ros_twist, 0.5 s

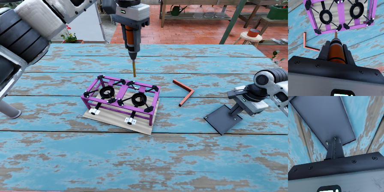R 401 -408 17, -1 0 -100, 96 27 -1, 2. L 515 40 275, 0 0 -100, 63 78 0, 34. Base. Head 0 50. Camera 118 0 477, 64 0 -77, 0 -100 0

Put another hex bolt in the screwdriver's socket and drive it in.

right_twist: {linear: {x: 0.003, y: 0.125, z: 0.051}, angular: {x: 0.54, y: 0.18, z: 0.03}}
right_gripper: {position: 0.000}
left_twist: {linear: {x: -0.100, y: -0.127, z: 0.005}, angular: {x: 0.00, y: 0.00, z: -0.26}}
left_gripper: {position: 0.024}
cmd_vel: {linear: {x: 0.000, y: 0.000}, angular: {z: 0.000}}
head: {pan: 0.00, tilt: 0.00}
